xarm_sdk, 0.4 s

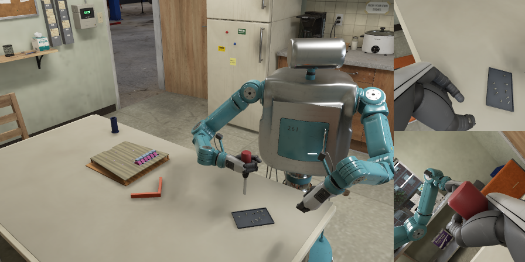R 388 -131 232, -50 87 -2, 86 50 -7, 0, tips 35 65 102, 20 39 66, 6 39 66. L 511 37 178, -66 -34 -67, -74 44 50, 14, tips 15 -26 124, 15 -68 125, 7 -44 74. Base. Camera 1512 35 899, -85 -32 -43, -34 94 -3
right.set_servo_cartesian([387.8, -130.7, 232.0, -108.3, -85.8, 48.3])
right.set_gripper_position(0)
right.move_thumb(34.9, 65.4, 101.6)
right.move_index(20.2, 38.8, 66.4)
right.move_middle(5.7, 38.6, 65.5)
left.set_servo_cartesian([510.7, 36.7, 178.3, 143.3, -32.8, -98.6])
left.set_gripper_position(127)
left.move_thumb(15.0, -26.2, 124.3)
left.move_index(15.1, -67.7, 124.9)
left.move_middle(6.5, -43.6, 74.0)
base.move(0.0, 0.0, 0.0)

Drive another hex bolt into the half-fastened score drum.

right.set_servo_cartesian([387.5, -132.9, 232.2, -112.1, -85.8, 51.9])
right.move_thumb(34.0, 67.5, 100.4)
right.move_index(21.3, 46.7, 57.3)
right.move_middle(5.1, 46.6, 57.5)
left.set_servo_cartesian([510.3, 34.8, 178.5, 143.3, -32.6, -98.7])
left.set_gripper_position(126)
left.move_thumb(15.2, -26.7, 124.3)
left.move_index(15.1, -67.6, 124.9)
left.move_middle(6.5, -43.6, 74.1)
base.move(2.2, 10.8, 0.8)
